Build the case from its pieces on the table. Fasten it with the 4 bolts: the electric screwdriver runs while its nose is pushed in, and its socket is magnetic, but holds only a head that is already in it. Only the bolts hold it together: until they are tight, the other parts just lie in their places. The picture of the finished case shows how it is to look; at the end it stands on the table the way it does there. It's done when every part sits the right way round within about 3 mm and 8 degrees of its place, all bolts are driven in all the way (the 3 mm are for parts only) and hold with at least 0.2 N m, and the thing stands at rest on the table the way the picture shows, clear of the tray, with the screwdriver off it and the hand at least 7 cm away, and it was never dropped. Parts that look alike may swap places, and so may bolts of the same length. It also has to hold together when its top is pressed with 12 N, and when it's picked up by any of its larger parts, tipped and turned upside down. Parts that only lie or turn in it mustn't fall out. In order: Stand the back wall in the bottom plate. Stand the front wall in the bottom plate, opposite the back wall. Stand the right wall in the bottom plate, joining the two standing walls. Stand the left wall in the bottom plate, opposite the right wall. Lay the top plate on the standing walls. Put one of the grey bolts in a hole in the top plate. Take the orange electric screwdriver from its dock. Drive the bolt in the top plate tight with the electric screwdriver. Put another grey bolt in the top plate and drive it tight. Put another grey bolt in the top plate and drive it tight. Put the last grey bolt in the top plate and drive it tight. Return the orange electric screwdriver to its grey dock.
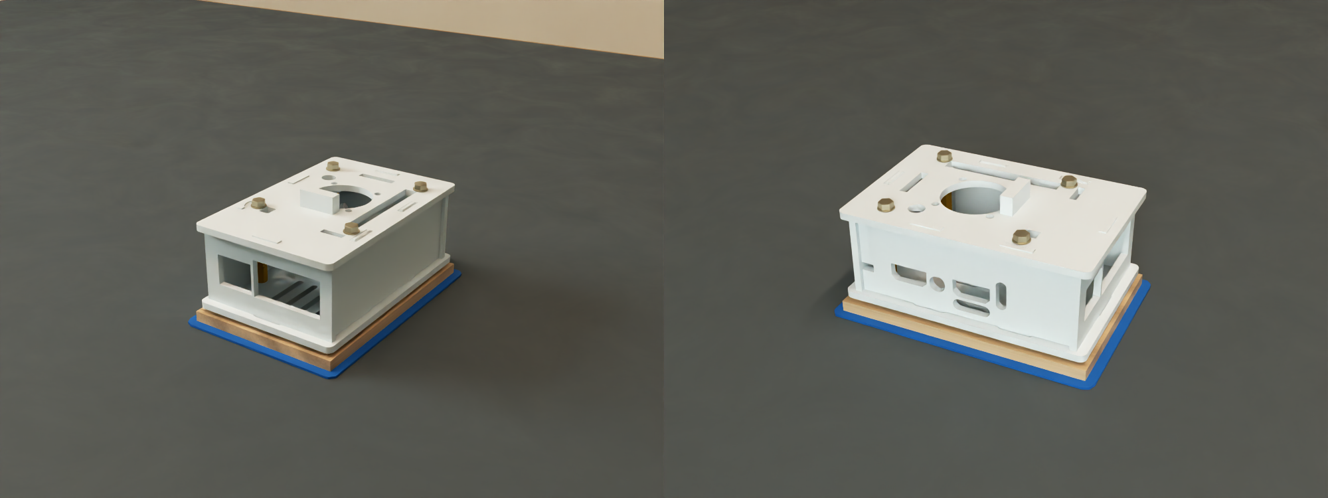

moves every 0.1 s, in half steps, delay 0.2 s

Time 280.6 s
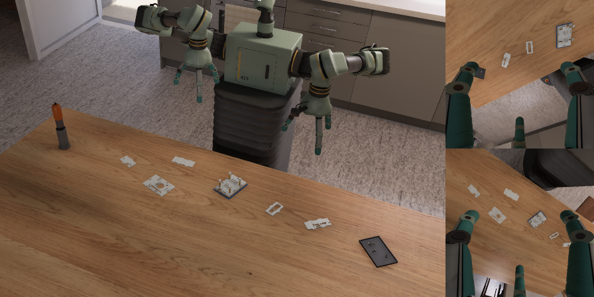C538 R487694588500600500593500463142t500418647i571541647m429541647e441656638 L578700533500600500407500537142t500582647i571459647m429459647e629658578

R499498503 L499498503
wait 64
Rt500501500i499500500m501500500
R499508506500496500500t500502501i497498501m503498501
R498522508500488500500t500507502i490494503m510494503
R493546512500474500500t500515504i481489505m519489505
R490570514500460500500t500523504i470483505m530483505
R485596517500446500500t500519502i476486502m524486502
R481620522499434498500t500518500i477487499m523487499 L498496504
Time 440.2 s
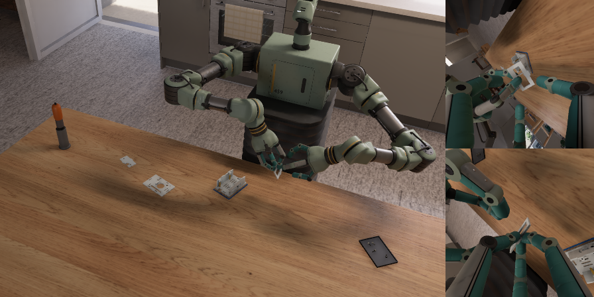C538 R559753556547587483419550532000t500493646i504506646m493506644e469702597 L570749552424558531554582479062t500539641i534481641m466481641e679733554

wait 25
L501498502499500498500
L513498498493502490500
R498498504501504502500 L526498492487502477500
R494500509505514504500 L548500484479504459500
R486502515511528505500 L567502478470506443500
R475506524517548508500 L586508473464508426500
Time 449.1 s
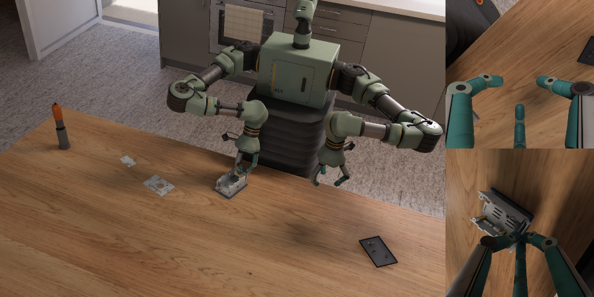C538 R530777576483594471561533572000t500493646i505506646m493506644e472708595 L601754541500600500588500453062t500539641i534481641m466481641e670702542

R499498506506502505500
R501498504505502507500
R502500503506504508500
R501500502507504510500e524484479
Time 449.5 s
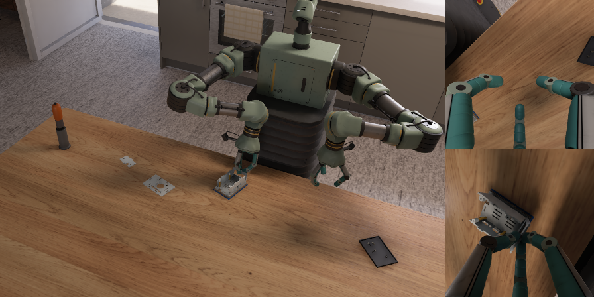C538 R529777576481594474561533572000t500493646i505506646m493506644e473707594 L601754541500600500588500453062t500539641i534481641m466481641e670702542

R503500501511504509500
R502498499513504505500e519476485
R501496497513504501500
R499496496t500514492i484488487
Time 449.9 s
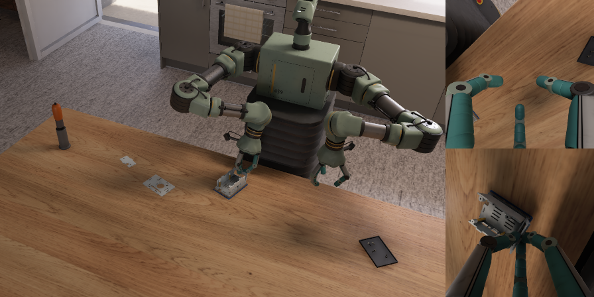C538 R530777576476594478561533572000t500493646i505506646m493506644e477705591 L601754541500600500588500453062t500539641i534481641m466481641e670703542

R501498497504500495500
R500498500502498492500
R500498500499498488500
R498498504498496487500
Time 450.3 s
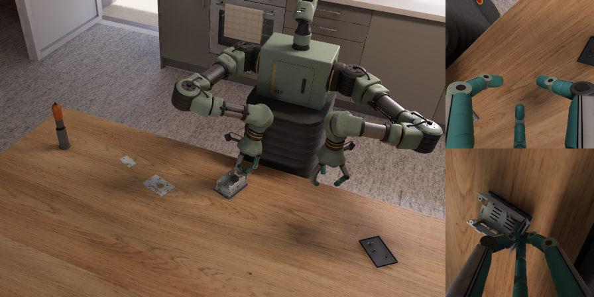C538 R530777576476595482562529573000t500493646i504506646m493506644e477704591 L601754541500600500588500453062t500539641i534481641m466481641e670703542

hold
R496500505503500493500i485487488
R498500504505500497500
R497502502507500495500
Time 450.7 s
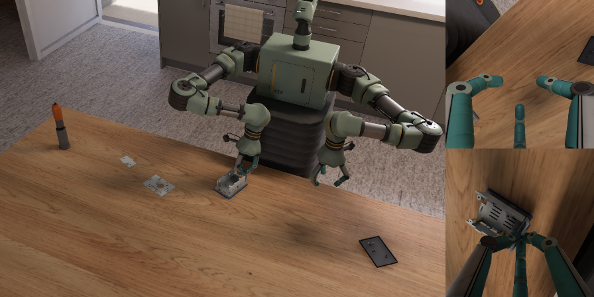C538 R530777576481597482562526574000t500493646i504506646m493506644e473705594 L601754541500600500588500453062t500539641i534481641m466481641e670703542

R497502502504500495500
R496500501
R496500501
R497500499502500499500
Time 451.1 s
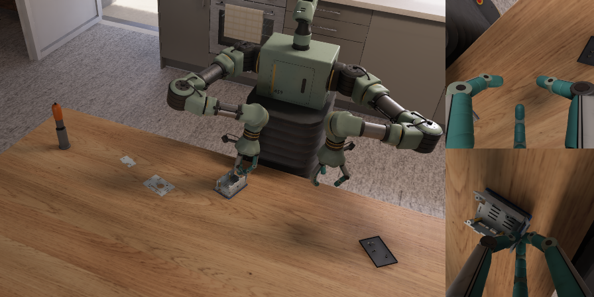C538 R530777576484597484563523574000t500493646i504506646m493506644e472706595 L601754541500600500588500453062t500539641i534481641m466481641e670703542

hold
R498500501
hold
hold
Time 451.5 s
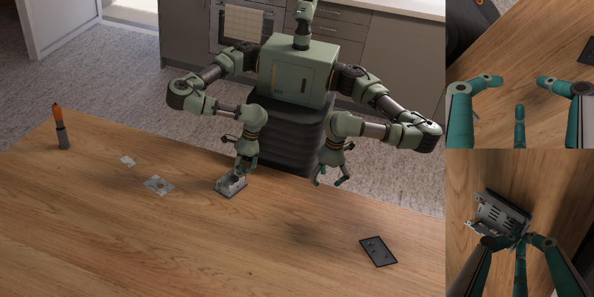C538 R529777575485598485563522574000t500493646i504506646m493506644e471706596 L601754541500600500588500453062t500539641i534481641m466481641e670703542

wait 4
Rt500512493i487489490m511492492
R499498503502500499500t500505497i494495496m505496497
R499496503504500495500t500499500i501500500m499500500
R498496501507500493500t500498500i502501500m498501500
R496496498510500490500t500498500i502501500m497502500
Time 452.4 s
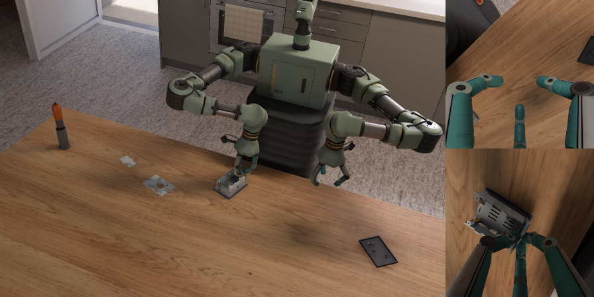C538 R529777575485598485563521575001t500492646i505506646m493506644e471706596 L601754541500600500588500453062t500539641i534481641m466481641e670703542

R492496496510500490500t500497500i503502500m497502500
R492496496510500490500t500494500i507503500m495502501
R491496494509500492500t500494500i508502500m496501502
R494496495507500493500m497500502
